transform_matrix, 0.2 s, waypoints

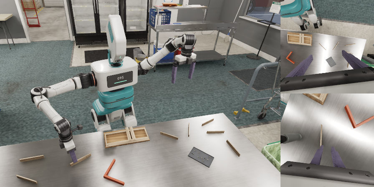R 447 -442 100, 3 6 -100, 100 5 3, 35. L 459 299 458, 0 0 -100, 0 100 0, 128. Base. Camera 1246 -464 1035, -72 42 -55, 48 87 3
right matrix: -0.054 0.998 0.025 0.447 0.997 0.053 0.058 -0.442 0.057 0.028 -0.998 0.100; gripper: 0.035
left matrix: -1.000 0.001 -0.001 0.459 0.001 1.000 -0.001 0.299 0.001 -0.001 -1.000 0.458; gripper: 0.128
base: 0.000 0.000 0.000

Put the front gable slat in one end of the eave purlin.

right matrix: 0.094 0.995 0.023 0.450 0.994 -0.095 0.047 -0.494 0.049 0.019 -0.999 0.102; gripper: 0.031
